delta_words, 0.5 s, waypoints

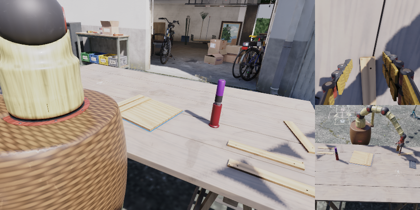R -593 367 1054, 0 100 0, -26 0 -97, 59. Base. Camera 437, 2 41 91, 100 -4 0

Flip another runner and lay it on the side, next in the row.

R left 4 down 51 away 1 tipaway 0 close 7
